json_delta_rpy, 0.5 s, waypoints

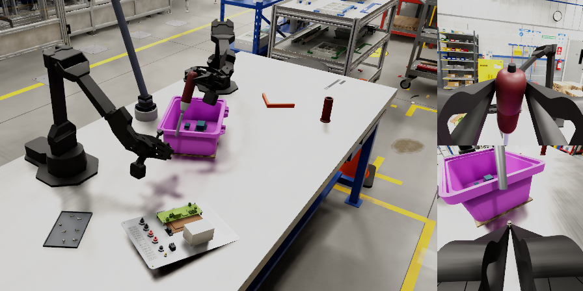R 351 -264 89, 0 83 -56, 100 -2 -3, 2. L 356 -139 311, -9 -98 15, -100 9 0, 35. Camera 1162 -1195 852, -47 72 -52, 83 56 3

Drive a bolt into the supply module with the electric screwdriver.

{"right": {"position": {"x": -2.4, "y": 23.4, "z": 12.1}, "rotation": {"roll": 2.5, "pitch": 1.1, "yaw": 0.4}, "grip": 0.00}, "left": {"position": {"x": 1.7, "y": -2.9, "z": -0.8}, "rotation": {"roll": -0.8, "pitch": 0.4, "yaw": 0.0}, "grip": 0.38}}
